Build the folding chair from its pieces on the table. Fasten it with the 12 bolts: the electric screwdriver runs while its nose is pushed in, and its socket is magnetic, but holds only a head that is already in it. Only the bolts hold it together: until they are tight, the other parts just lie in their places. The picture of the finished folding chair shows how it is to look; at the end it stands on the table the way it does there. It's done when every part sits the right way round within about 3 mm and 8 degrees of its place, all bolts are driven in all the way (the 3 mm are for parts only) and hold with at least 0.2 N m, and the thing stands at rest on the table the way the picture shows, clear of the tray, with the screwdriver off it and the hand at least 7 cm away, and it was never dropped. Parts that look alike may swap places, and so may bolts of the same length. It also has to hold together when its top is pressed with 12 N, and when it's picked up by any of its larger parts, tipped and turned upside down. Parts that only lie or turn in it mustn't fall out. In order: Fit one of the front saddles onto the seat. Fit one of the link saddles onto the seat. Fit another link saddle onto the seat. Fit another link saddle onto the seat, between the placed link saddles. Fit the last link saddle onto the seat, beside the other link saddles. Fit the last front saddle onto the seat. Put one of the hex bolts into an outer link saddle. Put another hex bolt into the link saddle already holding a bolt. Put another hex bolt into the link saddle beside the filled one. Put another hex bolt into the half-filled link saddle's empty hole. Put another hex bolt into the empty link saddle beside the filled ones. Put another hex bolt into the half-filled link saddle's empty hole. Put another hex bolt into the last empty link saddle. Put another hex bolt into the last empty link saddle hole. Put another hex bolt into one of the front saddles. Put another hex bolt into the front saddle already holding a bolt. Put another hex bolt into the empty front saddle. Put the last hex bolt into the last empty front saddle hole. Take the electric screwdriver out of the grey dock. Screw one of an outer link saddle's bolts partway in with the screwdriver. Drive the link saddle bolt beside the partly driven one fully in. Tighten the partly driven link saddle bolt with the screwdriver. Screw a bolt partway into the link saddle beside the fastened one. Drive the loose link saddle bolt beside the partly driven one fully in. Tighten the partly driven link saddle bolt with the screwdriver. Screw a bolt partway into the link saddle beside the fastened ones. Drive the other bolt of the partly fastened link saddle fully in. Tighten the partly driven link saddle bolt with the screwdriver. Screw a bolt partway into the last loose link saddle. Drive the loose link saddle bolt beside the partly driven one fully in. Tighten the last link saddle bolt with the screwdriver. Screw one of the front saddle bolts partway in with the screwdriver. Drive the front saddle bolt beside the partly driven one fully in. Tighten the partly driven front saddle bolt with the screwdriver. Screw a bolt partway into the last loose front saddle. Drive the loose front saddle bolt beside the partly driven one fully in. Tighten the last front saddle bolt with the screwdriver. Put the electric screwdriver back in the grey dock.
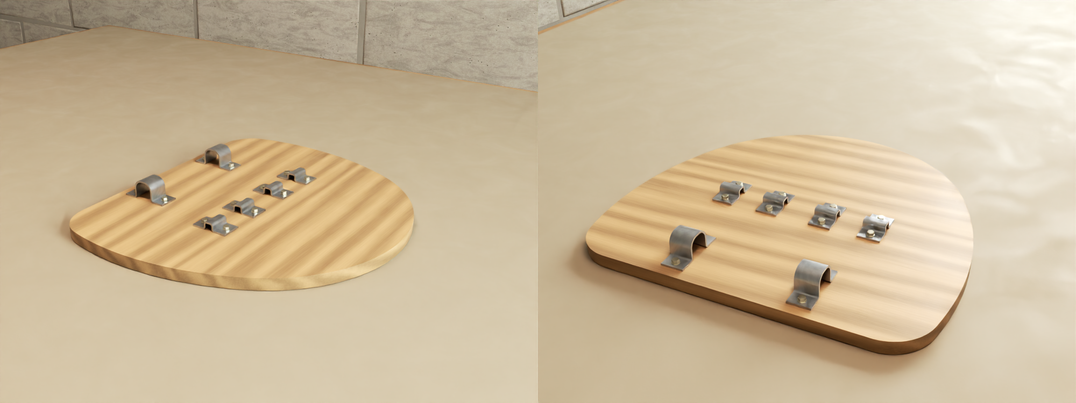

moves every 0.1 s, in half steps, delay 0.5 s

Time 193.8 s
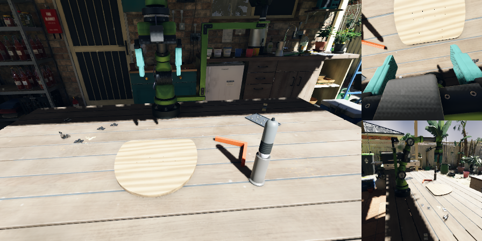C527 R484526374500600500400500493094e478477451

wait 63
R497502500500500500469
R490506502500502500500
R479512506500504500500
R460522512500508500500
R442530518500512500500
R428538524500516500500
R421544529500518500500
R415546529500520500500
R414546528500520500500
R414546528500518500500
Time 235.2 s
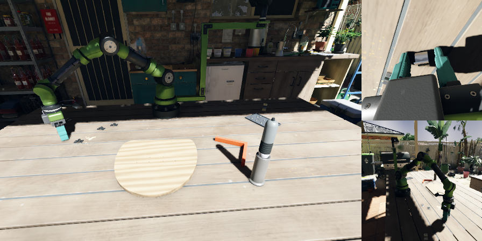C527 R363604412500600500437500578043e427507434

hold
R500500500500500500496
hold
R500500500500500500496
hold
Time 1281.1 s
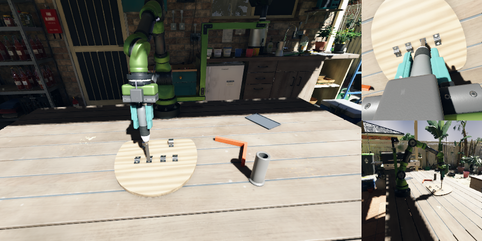C527 R469565364499599483400500507032e475479446

hold
R500508500
hold
hold
R500506500
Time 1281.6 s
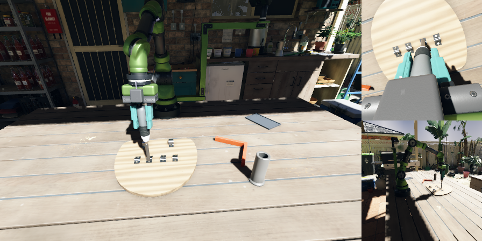C527 R468565364499599483400500507032e475479446

R500508500
R502508501
hold
R500508503
hold
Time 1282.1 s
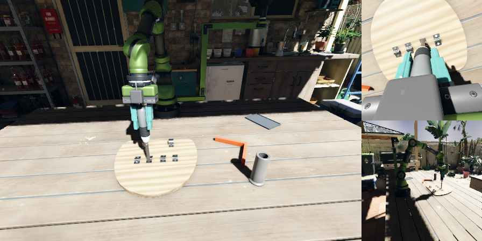C527 R468565364499599483400500507032e475479445

R497508503
hold
R497508500
hold
R498508499
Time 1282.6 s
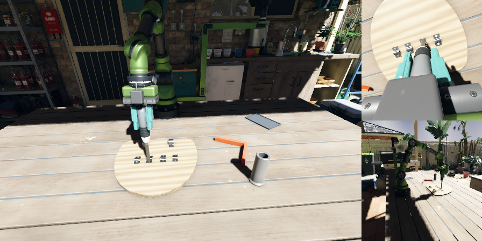C527 R468566364499599483400500507032e475479445

R500508500
R502508501
hold
R499510502
hold
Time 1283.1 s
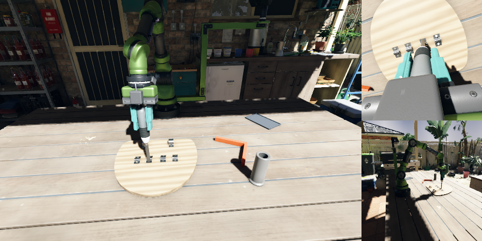C527 R468566364499599483400500507032e474479445

hold
hold
hold
R500508500
hold
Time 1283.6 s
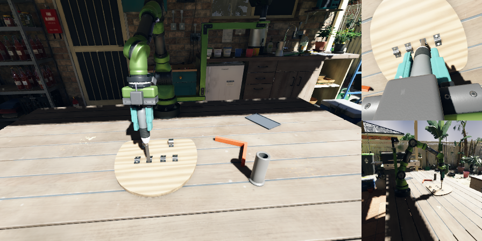C527 R468567364499599483400500507032e474479445

hold
R499508502
hold
R500510500
hold
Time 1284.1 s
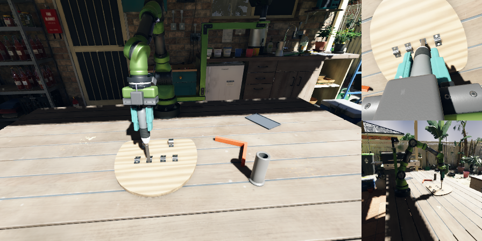C527 R469567364499599483400500505032e474479445

R500508500
hold
hold
hold
hold
